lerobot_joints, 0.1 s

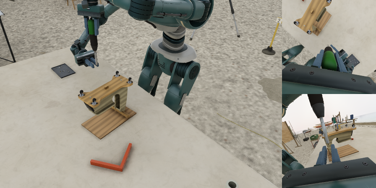R joints 31 46 -58 86 -26 57 -110, 422 -83 176, 1 100 0, 100 -1 0, 15. L joints 102 2 -85 85 -86 101 -62, 424 -59 361, 11 8 -99, 56 -83 -1, 34. Torso joints 449. Base. Camera 899 927 800, -49 -64 -60, -79 61 0
{"right_j1.pos": 31.0, "right_j2.pos": 45.6, "right_j3.pos": -58.0, "right_j4.pos": 86.0, "right_j5.pos": -25.6, "right_j6.pos": 56.8, "right_j7.pos": -110.1, "right_grip.pos": 13, "left_j1.pos": 101.9, "left_j2.pos": 1.7, "left_j3.pos": -84.7, "left_j4.pos": 85.3, "left_j5.pos": -85.6, "left_j6.pos": 100.6, "left_j7.pos": -62.3, "left_grip.pos": 31, "t1.pos": 449.4, "forward.pos": 0.0, "left.pos": 0.0, "turn_left.pos": 0.0}

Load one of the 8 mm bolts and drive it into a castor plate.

{"right_j1.pos": 30.8, "right_j2.pos": 46.0, "right_j3.pos": -57.8, "right_j4.pos": 85.6, "right_j5.pos": -25.4, "right_j6.pos": 57.6, "right_j7.pos": -110.4, "right_grip.pos": 13, "left_j1.pos": 102.3, "left_j2.pos": 1.9, "left_j3.pos": -84.4, "left_j4.pos": 85.0, "left_j5.pos": -85.2, "left_j6.pos": 101.0, "left_j7.pos": -62.6, "left_grip.pos": 0, "t1.pos": 449.5, "forward.pos": 0.0, "left.pos": 0.2, "turn_left.pos": 0.0}
